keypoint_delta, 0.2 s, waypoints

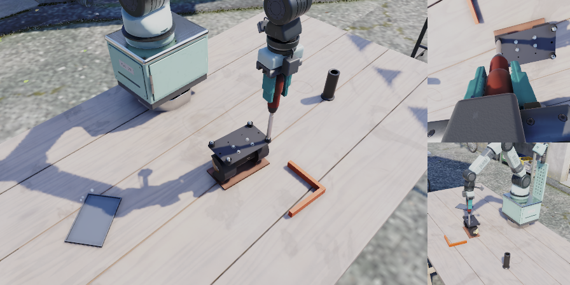R 145 546 712, 0 100 -1, -84 0 -54, 35. Camera 814, 0 71 71, 100 1 0

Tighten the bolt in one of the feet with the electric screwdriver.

R499504500473500481531500519
